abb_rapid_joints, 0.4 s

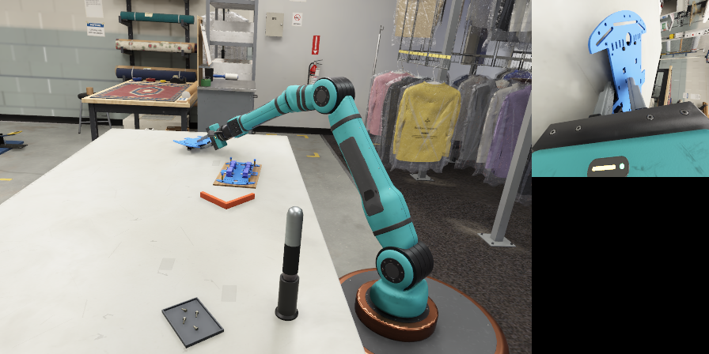R joints 57 32 85 79 20 0, 700 -829 32, 73 -48 -49, 41 -27 87, 25. Base. Camera 688 991 534, -16 -93 -34, -99 15 5
MoveAbsJ [56.5,32.2,85.2,79.1,20.5,-0.2], vmax, fine, tool0;
g_MoveTo 25.0;
Set_base [0.0,0.0,0.0];

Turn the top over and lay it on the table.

MoveAbsJ [56.5,32.2,85.3,80.6,20.4,-1.7], vmax, fine, tool0;
g_MoveTo 0.0;
